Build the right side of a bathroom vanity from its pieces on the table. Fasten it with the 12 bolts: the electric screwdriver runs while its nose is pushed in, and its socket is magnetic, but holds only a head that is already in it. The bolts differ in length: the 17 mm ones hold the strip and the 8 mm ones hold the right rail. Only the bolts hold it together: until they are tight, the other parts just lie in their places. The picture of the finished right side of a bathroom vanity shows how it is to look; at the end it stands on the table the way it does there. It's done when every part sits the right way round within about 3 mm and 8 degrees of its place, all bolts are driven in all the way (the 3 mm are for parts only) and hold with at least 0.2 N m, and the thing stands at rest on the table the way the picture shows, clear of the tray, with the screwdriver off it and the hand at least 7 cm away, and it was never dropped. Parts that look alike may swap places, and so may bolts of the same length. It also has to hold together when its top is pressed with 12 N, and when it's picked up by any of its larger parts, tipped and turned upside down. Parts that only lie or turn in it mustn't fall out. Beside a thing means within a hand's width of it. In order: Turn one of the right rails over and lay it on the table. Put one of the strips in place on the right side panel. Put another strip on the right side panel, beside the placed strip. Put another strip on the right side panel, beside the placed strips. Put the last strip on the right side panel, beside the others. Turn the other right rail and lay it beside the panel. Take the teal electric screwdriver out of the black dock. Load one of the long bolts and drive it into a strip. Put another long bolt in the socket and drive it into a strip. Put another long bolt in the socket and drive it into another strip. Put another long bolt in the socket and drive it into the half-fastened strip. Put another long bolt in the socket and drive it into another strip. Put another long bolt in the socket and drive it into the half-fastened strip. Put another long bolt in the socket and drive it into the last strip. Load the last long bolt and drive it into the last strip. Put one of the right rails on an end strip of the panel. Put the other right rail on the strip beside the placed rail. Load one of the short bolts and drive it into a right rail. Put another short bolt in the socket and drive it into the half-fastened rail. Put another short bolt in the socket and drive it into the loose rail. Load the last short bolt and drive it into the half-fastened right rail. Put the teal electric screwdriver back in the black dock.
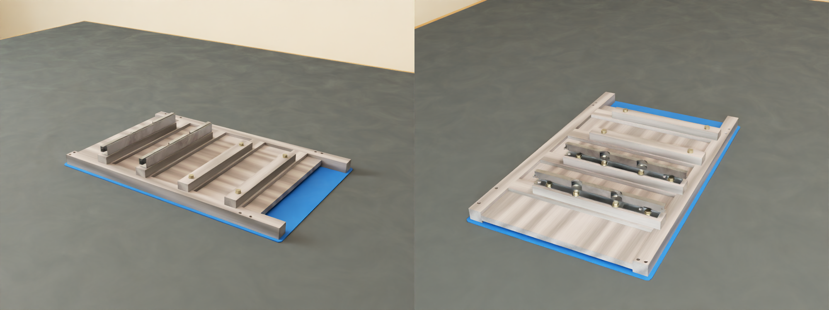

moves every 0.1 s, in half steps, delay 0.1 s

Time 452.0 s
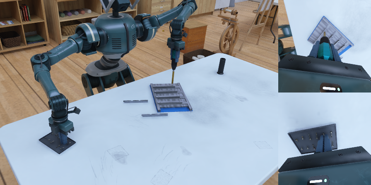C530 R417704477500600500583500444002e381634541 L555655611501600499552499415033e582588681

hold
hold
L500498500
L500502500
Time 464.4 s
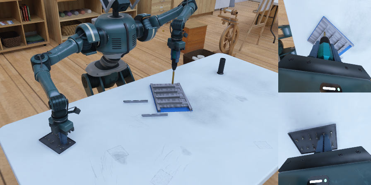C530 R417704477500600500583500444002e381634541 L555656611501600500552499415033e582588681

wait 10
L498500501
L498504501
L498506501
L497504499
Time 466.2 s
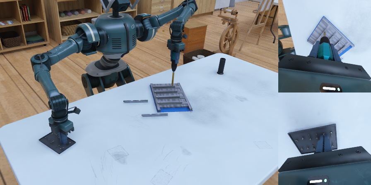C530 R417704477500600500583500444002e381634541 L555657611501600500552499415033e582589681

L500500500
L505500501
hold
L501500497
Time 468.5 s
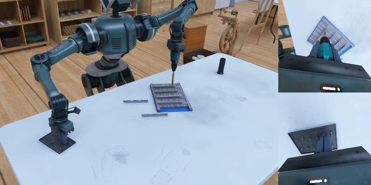C530 R417704477500600500583500444002e381634541 L555657611501600500552499415033e582589681

R501470502 L499506498e497496499
R507452508503500498500 L499508498
R521446520511498498500 L500508500
R546454545521494497500
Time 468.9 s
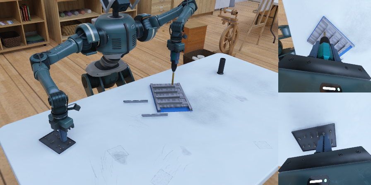C530 R417699478501600501583500444002e380633541 L555658611501600500552499415033e582588680

R566468567529490494500e516494488 L501508502
R575476578534490491500 L500508500
R580478582538490489500
R582482581538490489500
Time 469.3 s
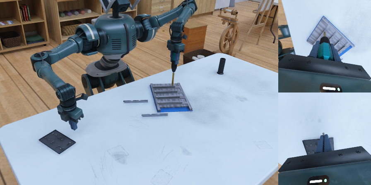C530 R429691490504598520586506449002e382632539 L555658611501600499552499415033e582589681

R584484580538490489500 L501508502
R585484582539490488500
R584486585538490486500 L500508500
R584488585536492486500
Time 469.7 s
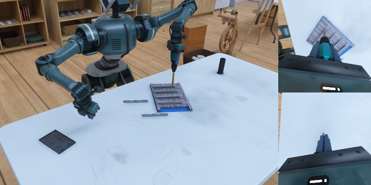C530 R447687508509588546590512459002e389634536 L555658611501600499552499415033e582589681

R584488585536492486500 L498508501
R585486582537492484500
R585486579537492484500e548522490 L498510501
R587490578536494486500
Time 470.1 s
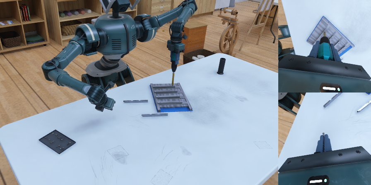C530 R465684526514572568594512468002e398640533 L555658611502600500552499415033e582589680

R587494578536496486500
R584498578536496483500
R583498576535496481500 L501510502
R584500578534496482500
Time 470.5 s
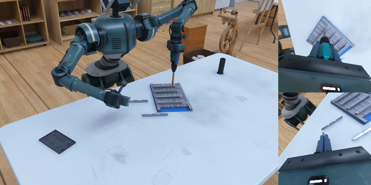C530 R483683543518549585597508475002e409647532 L555658611502600500552499415033e582588680

R579498574533496485500
R570500565531498486500
R558502554527500486500e546534514
R545500540519500489500
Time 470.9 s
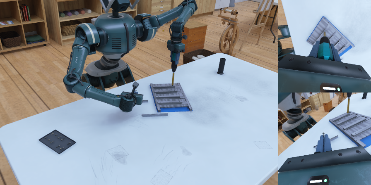C530 R500682558519525595598502480002e421657535 L555658611501600499552499415033e582588680

R534498529514500492500
R519498516
L500512500
R501500502500500500500
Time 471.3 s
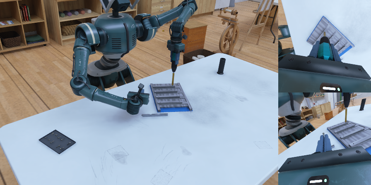C530 R507682565520513597598498480002e427661537 L555658611502600499552499415033e582588680

R500502500
hold
hold
hold
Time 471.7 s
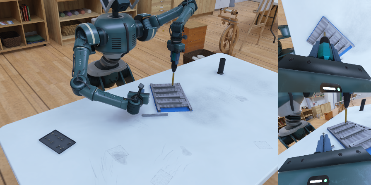C530 R507682565520513597598498480002e427661537 L555658611501600500552499415033e582588680

L498514501
hold
hold
hold
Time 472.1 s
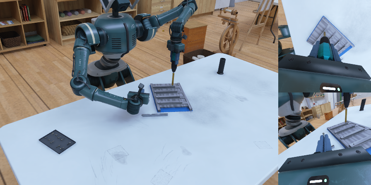C530 R507682565520513597598498480002e427661537 L555658611502600500552499415033e582588680

hold
R502500499 L501516502
hold
hold
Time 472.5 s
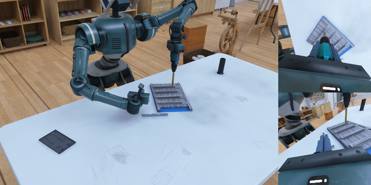C530 R507682565520513597598498480002e427661537 L555658611502600500552499415033e582588680

hold
hold
hold
hold
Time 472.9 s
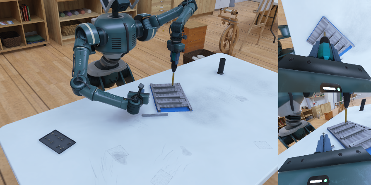C530 R507682565520513597598498480002e427661537 L555658611502600499552499415033e582588680

hold
hold
hold
L498518501
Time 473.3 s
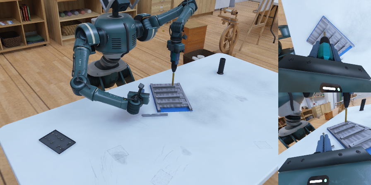C530 R507682565520513597598498480002e427661537 L555658611502600499552499415033e582588680

hold
hold
L501518502
hold
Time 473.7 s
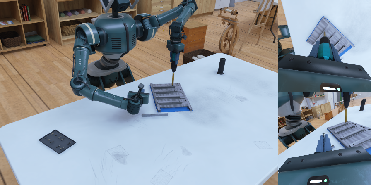C530 R507682565520513597598498480002e427661537 L555659611502600500552499415033e582588680

hold
hold
hold
hold
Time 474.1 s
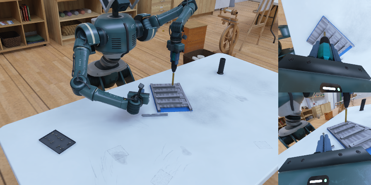C530 R507682565520513597598498480002e427661537 L555659611502600499552499415033e582588680

L500518500499498503500
L500514500499494503500
L500510500500492504500
L500508500
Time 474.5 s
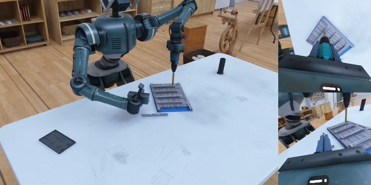C530 R507682565520513597598498480002e427661537 L555659611502600500554498416033e582588680

L501506502499498503500
hold
hold
hold
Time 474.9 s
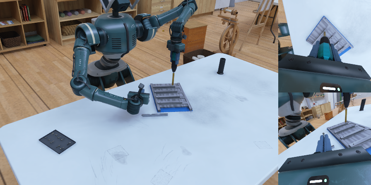C530 R507682565520513597598498480002e427661537 L555658611501600499556499417033e582588680

hold
hold
hold
hold
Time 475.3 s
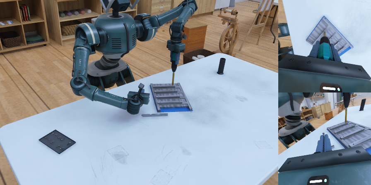C530 R507682565520513597598498480002e427661537 L555658611502600499556499417033e582588680

hold
hold
hold
hold
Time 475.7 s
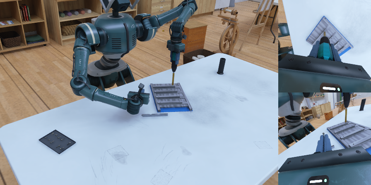C530 R507682565520513597598498480002e427661537 L555658611502600499556499417033e582588680

hold
hold
hold
hold
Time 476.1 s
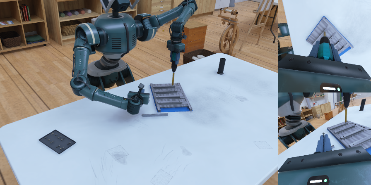C530 R507682565520513597598498480002e427661537 L555658611502600499556499417033e582588680

hold
hold
hold
L498506501
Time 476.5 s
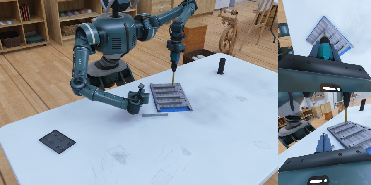C530 R507682565520513597598498480002e427661537 L555658611502600499556499417033e582588680

L498498501
L498492501
hold
L502500499
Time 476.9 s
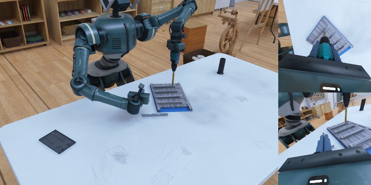C530 R507682565520513597598498480002e427661537 L555658611501600499556499417033e582588681

L499500498
hold
L502500499
L507500503
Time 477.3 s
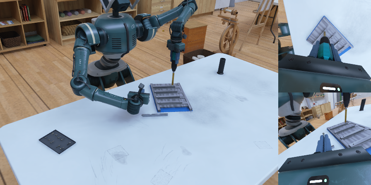C530 R507682565520513597598498480002e427661537 L555658611501600500556499417033e582588680

L499500503
L494500501
L496500498
L504500495
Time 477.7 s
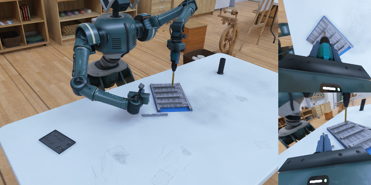C530 R507682565520513597598498480002e427661537 L554658611501600499556499417033e582588680

L503498501
L499498505
L498498504
L499498498
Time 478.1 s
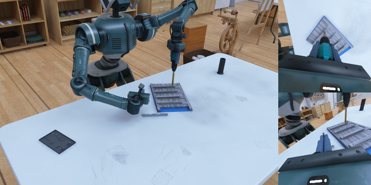C530 R507682565520513597598498480002e427661537 L555658611501600499556499417033e582589681

hold
hold
hold
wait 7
L499500498
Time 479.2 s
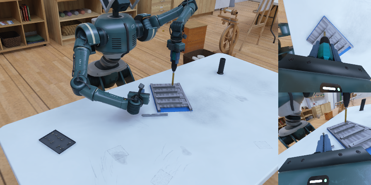C530 R507682565520513597598498480002e427661537 L555658611501600499556499417033e582589681

hold
L500500496
L501500497
L502500503
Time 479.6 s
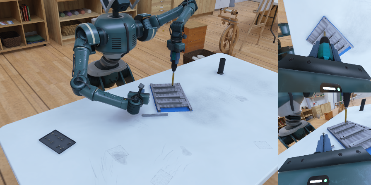C530 R507682565520513597598498480002e427661537 L555658610501600500556500417033e582588680

L501500506
L496500500
L495500496
L502500496
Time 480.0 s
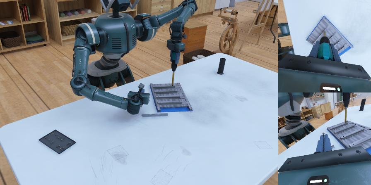C530 R507682565520513597598498480002e427661537 L555658611501600499556499417033e582589681

L505500501
L500500504
L495500503
L497500499
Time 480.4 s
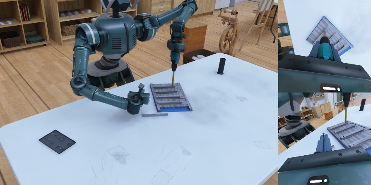C530 R507682565520513597598498480002e427661537 L555658611501600499556499417033e582589681

hold
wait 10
L500502500
L500506500
L500508500
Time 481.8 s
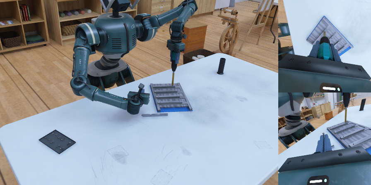C530 R507682565520513597598498480002e427661537 L555658611501600499556499417033e582589680

L500510500
hold
L500508500
hold
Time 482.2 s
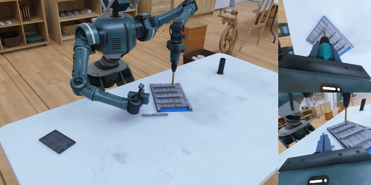C530 R507682565520513597598498480002e427661537 L555659611501600500556499417033e582589680

hold
hold
L500508500
hold
